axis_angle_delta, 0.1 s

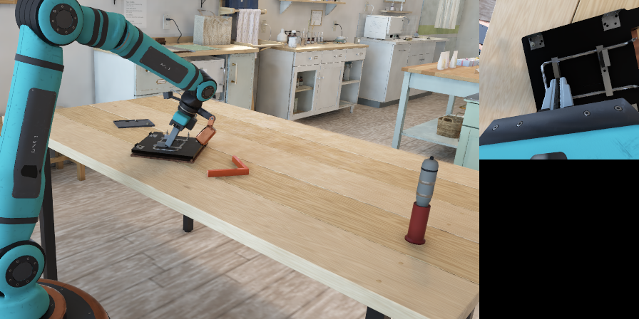R 666 109 806, -24 36 -90, 84 55 0, 6. Base. Camera -366 -1097 1297, 72 62 -32, 67 -74 7

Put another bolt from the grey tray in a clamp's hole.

position: 0.0 0.1 -0.2; rotation: -0.99 -0.13 -0.02 0.2; gripper: 0.0
base: 0.0 0.0 0.0
